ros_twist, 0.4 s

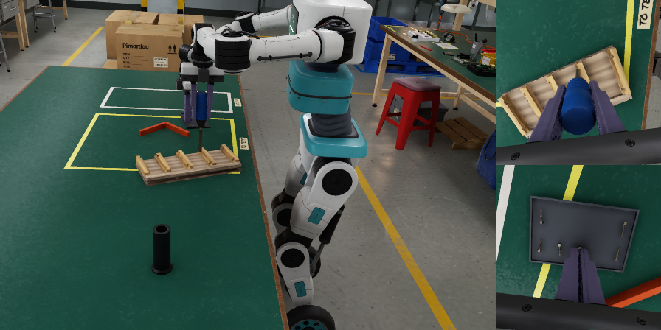R 495 -225 15, 0 0 -100, -27 96 0, 2. L 418 96 160, 0 0 -100, -99 -17 0, 35. Base. Camera 314 1519 724, -4 -89 -46, -100 0 7

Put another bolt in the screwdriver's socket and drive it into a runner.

right_twist: {linear: {x: 0.000, y: 0.000, z: 0.000}, angular: {x: 0.00, y: 0.00, z: 0.00}}
right_gripper: {position: 0.000}
left_twist: {linear: {x: 0.000, y: 0.000, z: 0.000}, angular: {x: 0.00, y: 0.00, z: 0.00}}
left_gripper: {position: 0.000}
cmd_vel: {linear: {x: 0.000, y: 0.000}, angular: {z: 0.000}}
